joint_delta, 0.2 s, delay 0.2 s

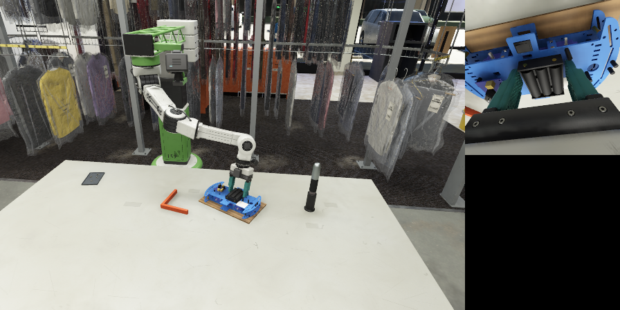R joints -30 77 -98 63 69 -85 126, 744 517 61, 23 -12 -97, 48 88 0, 68. Torso joints 392. Base. Camera 1821 567 810, -88 -6 -46, -8 100 2

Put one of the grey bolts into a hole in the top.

R507523496527520487514500 T498
